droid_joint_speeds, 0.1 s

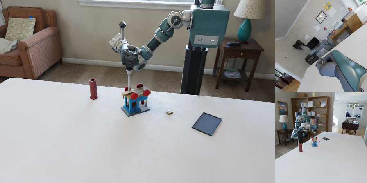R joints 9 38 28 110 91 -60 48, 528 -296 310, 34 93 -11, 94 -34 3, 0, tips 35 65 102, 21 41 65, 5 39 66, -10 35 65, -22 30 63. Torso joints 634. Base. Camera 1397 -190 662, -85 -13 -51, -15 99 1

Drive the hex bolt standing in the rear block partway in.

[0.00, 0.00, 0.00, 0.00, 0.00, 0.00, 0.00, 1.00, 0.000, 0.000, 0.000, 0.000, 0.000, 0.000, 0.000, 0.000, 0.000, 0.000, 0.000, 0.000, 0.000, 0.000, 0.000, 0.000, 0.000, 0.000, 0.00]
